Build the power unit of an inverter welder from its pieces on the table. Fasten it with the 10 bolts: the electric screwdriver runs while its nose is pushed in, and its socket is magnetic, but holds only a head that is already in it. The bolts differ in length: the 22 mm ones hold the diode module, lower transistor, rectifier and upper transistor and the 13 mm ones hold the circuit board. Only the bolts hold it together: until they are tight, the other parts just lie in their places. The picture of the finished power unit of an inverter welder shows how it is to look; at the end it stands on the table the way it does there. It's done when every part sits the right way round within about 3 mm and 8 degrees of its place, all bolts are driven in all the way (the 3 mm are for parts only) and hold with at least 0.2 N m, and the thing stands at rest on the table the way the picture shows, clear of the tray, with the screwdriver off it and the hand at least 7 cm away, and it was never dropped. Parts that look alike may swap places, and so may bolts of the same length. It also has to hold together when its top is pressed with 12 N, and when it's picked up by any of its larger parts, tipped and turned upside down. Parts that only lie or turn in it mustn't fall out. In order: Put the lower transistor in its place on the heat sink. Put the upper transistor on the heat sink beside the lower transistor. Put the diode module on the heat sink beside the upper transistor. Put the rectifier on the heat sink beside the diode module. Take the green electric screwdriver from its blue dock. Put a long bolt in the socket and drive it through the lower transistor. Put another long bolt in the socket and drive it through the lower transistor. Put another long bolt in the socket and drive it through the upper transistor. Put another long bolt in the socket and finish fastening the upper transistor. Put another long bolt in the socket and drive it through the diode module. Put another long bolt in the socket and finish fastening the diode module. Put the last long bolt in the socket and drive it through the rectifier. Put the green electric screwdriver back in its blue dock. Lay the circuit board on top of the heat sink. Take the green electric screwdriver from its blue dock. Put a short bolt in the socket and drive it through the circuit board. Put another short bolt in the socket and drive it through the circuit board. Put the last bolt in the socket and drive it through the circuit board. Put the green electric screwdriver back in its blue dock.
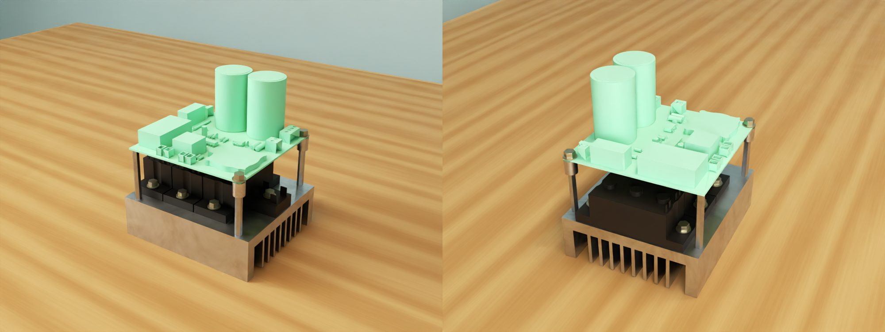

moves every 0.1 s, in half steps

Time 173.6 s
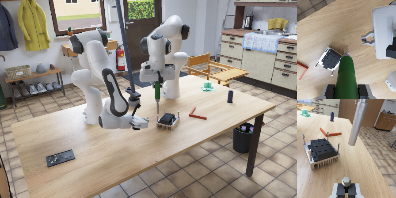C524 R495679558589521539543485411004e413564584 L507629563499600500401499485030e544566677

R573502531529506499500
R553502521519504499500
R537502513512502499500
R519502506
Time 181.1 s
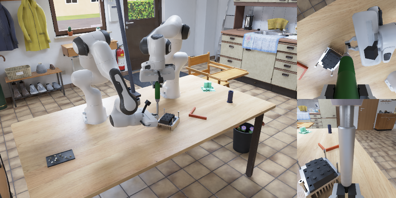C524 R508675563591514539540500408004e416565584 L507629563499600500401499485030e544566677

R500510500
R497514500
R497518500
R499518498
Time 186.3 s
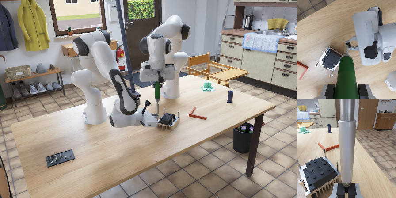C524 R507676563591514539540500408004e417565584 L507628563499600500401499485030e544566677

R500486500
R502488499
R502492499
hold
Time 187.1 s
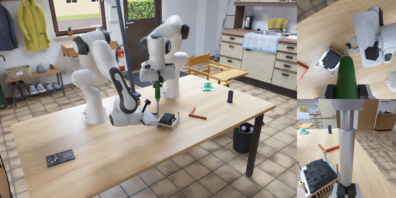C524 R508674563591513540540500408004e416564585 L507628563500600499401500485030e544566677

hold
R501498502
R500496503
hold
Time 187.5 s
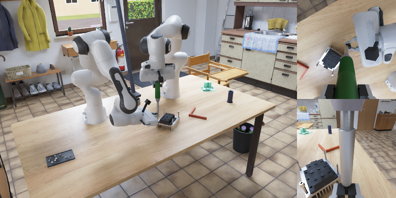C524 R508674563591513539540500408004e416564585 L507628563500600500401500485030e544566677

R498498501
R499500498
R502502499
R502504499
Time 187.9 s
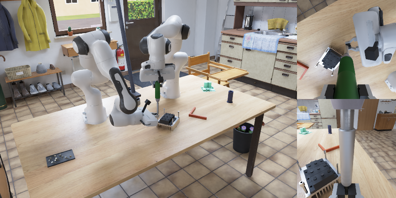C524 R508674563591513539540500408004e416564585 L507628563500600500401500485030e544566677

R500506500
hold
R500502500
hold
hold
hold
hold
hold
hold
L500498500
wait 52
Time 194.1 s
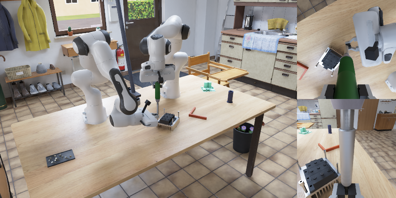C524 R508675563591513539540500408004e416564584 L507629563500600500401500485030e544566677

R502502499500500500514
R502502499500500500509
R500500500
hold
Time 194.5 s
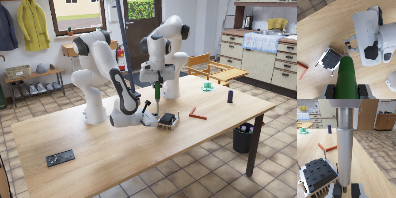C524 R508675563591513539540500408013e417565584 L507629563499600500401499485030e544566677

R497500500
R488500497
R476498491
R465498483
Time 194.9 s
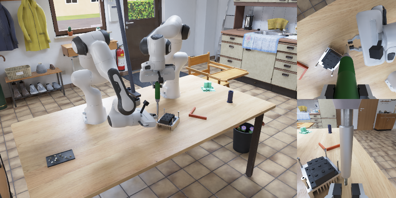C524 R505675562591513539540500408013e415564584 L507629563499600500401499485030e544566677

R455496479501500502500 L501498502
R435496473503500508500 L509496508
R420498470504500509500 L520494520
R408498463507502512500 L536492535
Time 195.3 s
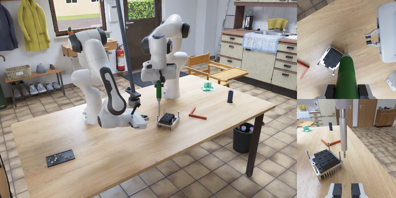C524 R489674556590517539539504408013e411562586 L510629566499600500401499485030e545564679

R401498464508502514500 L550496550
R400494462508502517500 L562500561
R401496464510502520503 L567512567
R401498464511504522500 L561534562
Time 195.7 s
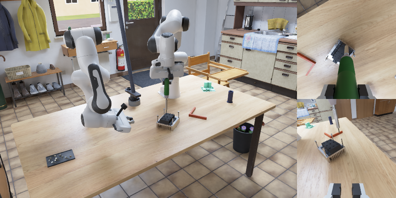C524 R468673548589527538535516408016e404559590 L523630579499600499401499485030e546556694

R401500464511506524497 L548554551
R399500465512506526500 L528560531
R398500466513508528495 L514552512
R399502468514510532500 L504538505
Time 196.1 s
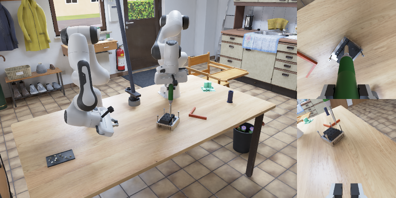C524 R446674540584540536524530408011e398556593 L529643585499600500401499485030e546554698

R400500469513512535500 L501522502
R400502472515514536500 L500508500
R397504472515516536500
R397506475514518539500
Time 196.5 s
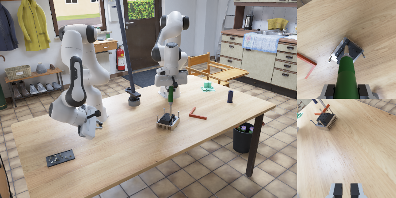C524 R426674535577555532507543410011e395555597 L529645585499600500401499485030e547554697

R395506476515522544500
R393506477515526546500
R392508478513530548503
R390512479511536549500
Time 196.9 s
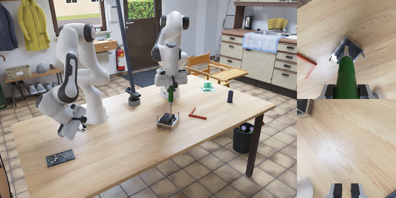C524 R400676530559577525469549419014e392553601 L529645585499600500401499485030e547554697

R391518481509540553500
R394526484508544554496
R405530486503544550500
R438524491501530534500
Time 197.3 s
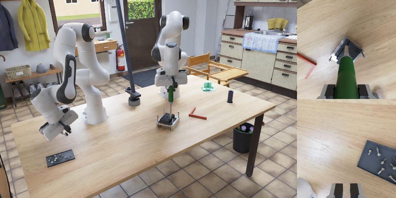C524 R379681527534593514430535438010e391553603 L529645585499600500401499485030e547554697

R472514496499514518500
R486512498498508511500
R486510498498508511500
R488510497499510508500
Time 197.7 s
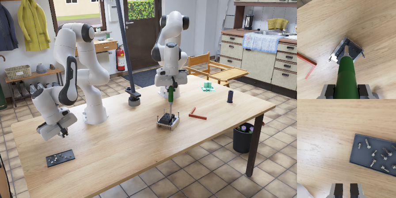C524 R375683526527596511423528443010e391553603 L529645585499600500401499485030e547554697

R486508498499510508500
R486510498499508508500
R486510498499508508500
R487512500499508508500
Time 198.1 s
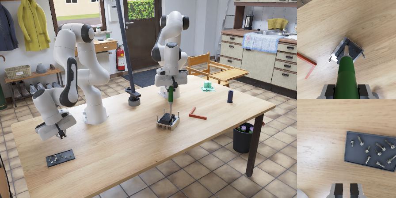C524 R372685526522597508418523448010e390553601 L529645585499600500401499485030e547554697

R487510500499508508500
R488512501500508507500e515504486
R487514500500510507500e530506480
R483514498498512511500e542508476
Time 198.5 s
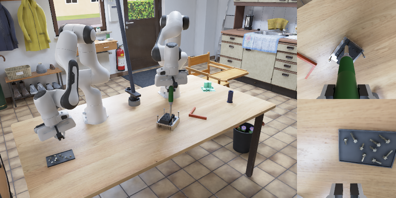C524 R370687526518598507414519453010e393554599 L529645585499600500401499485030e547554697

R471536494494524522500e561520455
R465564493493534530500e578538427
R474574499493528525500e576550421
R488562501495514514500e560548436
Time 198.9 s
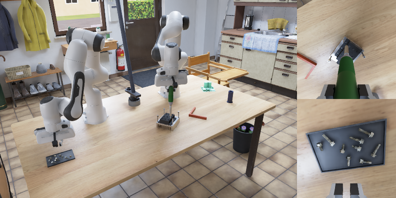C524 R363700525501600500404501472010e407561586 L529645585499600500401499485030e547554697

R496544501498506507500
R500528500 L500498500
R500514500
hold
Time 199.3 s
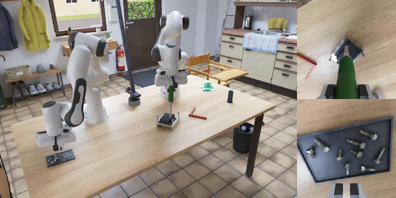C524 R363705525499600500404499473010e412566579 L529645585499600500401499485030e547554697

hold
hold
hold
hold
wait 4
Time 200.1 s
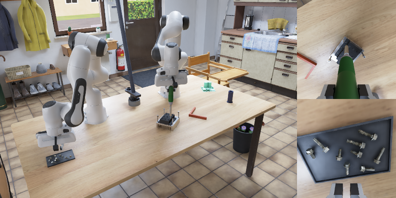C524 R363705525499600500404499473010e412566579 L529645585499600500401499485030e547554697

hold
hold
hold
hold
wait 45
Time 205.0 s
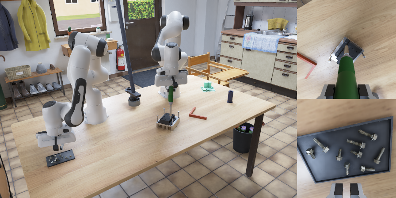C524 R363705525499600500404499473010e412566579 L529645585499600500401499485030e547554697

hold
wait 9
R500504500 L500500500
R499512498500498500500 L500506500
R499520498 L502512499
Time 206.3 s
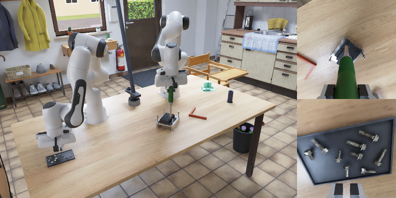C524 R363706525499600500404499473010e412567578 L529646585499600500401499485030e547554697

R500524497 L500518500
R502522499 L501520502
R501516502 L500520500
R500512500 L502518499
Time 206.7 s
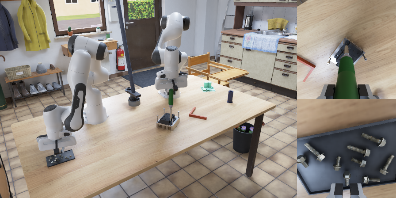C524 R363711525499600500404499473010e412570575 L529651585499600500401499485030e547555695

R500512500 L503518500
R498510501 L503514500
R500506500 L502508499
R500506500
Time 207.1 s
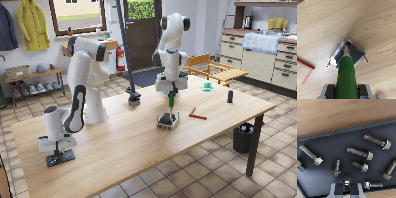C524 R363713525499600500404499473010e412572573 L530654585499600500401499485030e548556694

R500504500 L500502500
R498504501
L498502501
R500500500500500500497 L499502498
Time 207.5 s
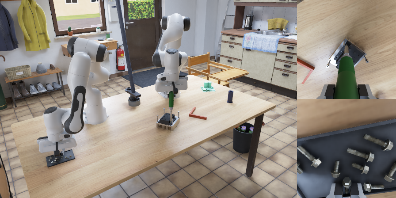C524 R363714525499600500404499473010e411572572 L529654585499600500401499485030e548556694

L500504500
hold
R500500500500500500497 L500502500
L500502500
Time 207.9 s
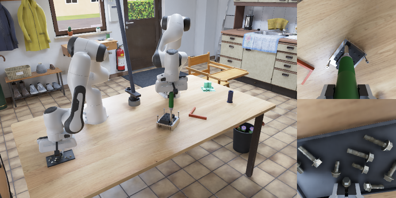C524 R363713525499600500404499473004e412572572 L529655585499600500401499485030e548556693

L500502500
hold
R500500500500500500505
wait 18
R500496500 L500500500
R500486500 L502502499
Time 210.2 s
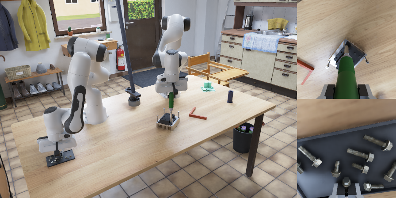C524 R363713525499600500404499473004e412572573 L529655585499600500401499485030e548556693

R502472499500498500500 L502504499
R502458499500496497500 L500504500
R509442496503490490500 L500504500
R528428494507478480500 L500506500
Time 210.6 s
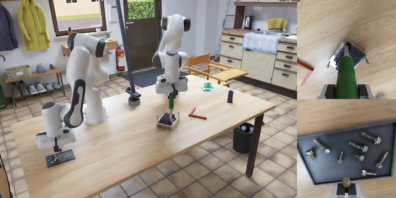C524 R364705524503600500405503469004e410566580 L530657585499600500401499485030e548557692

R552422493510466473500 L500508500
R574432492508460467500 L500508500
R590446491507458462500 L500510500
R602458494506458461500 L500510500
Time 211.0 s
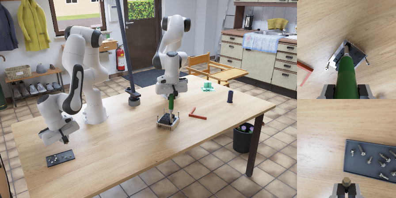C524 R379690523524597510421525444004e403557592 L530658585499600500401499485030e548557691

R606466499502460459500 L500512500
R610472503497462460500 L501512502
R609476506496466461500 L501512502
R610478513496468461500
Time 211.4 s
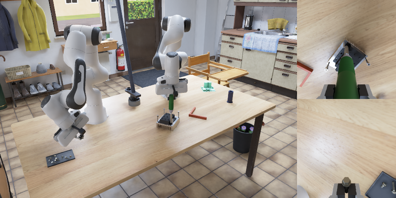C524 R402684523546587519450543425004e402556595 L530659585499600500401499485030e548557691

R609484519495470459500
R609488523491472462500
R607490527491474462500
R605490531490478463500 L501510502
